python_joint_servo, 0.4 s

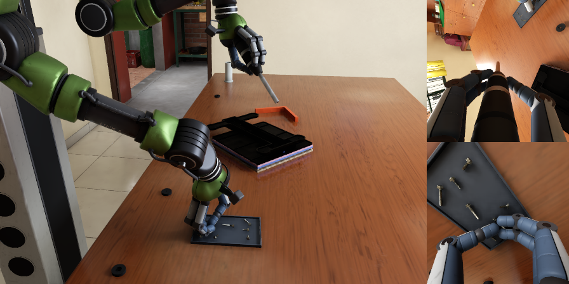R joints -6 -13 76 38 -42 111, 351 -152 3, -5 -5 -100, -63 -77 7, 0, tips 0 -7 126, 12 7 129, -12 7 129. L joints -3 -10 121 7 -106 -45, 461 110 306, 47 -58 -67, -43 51 -75, 20, tips 0 20 144, 12 -16 146, -12 -17 145. Torso joints 812. Base. Camera 378 -781 511, -2 90 -42, 100 2 -2
right.servo_j([-0.108, -0.234, 1.333, 0.665, -0.740, 1.945])
right.gripper.move(0.000)
right.move_thumb(0.000, -0.007, 0.126)
right.move_index(0.012, 0.007, 0.129)
right.move_middle(-0.012, 0.007, 0.129)
left.servo_j([-0.053, -0.170, 2.117, 0.123, -1.855, -0.787])
left.gripper.move(0.020)
left.move_thumb(0.000, 0.020, 0.144)
left.move_index(0.012, -0.016, 0.146)
left.move_middle(-0.012, -0.017, 0.145)
torso.move(0.812)
base.move(0.000, 0.000, 0.000)

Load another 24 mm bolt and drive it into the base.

right.servo_j([-0.108, -0.232, 1.326, 0.669, -0.735, 1.940])
right.move_thumb(0.000, -0.004, 0.126)
right.move_index(0.012, 0.004, 0.129)
right.move_middle(-0.012, 0.004, 0.129)
left.servo_j([-0.053, -0.170, 2.119, 0.122, -1.857, -0.787])
left.gripper.move(0.005)
left.move_thumb(0.000, -0.011, 0.128)
left.move_index(0.012, 0.005, 0.137)
left.move_middle(-0.012, 0.008, 0.133)
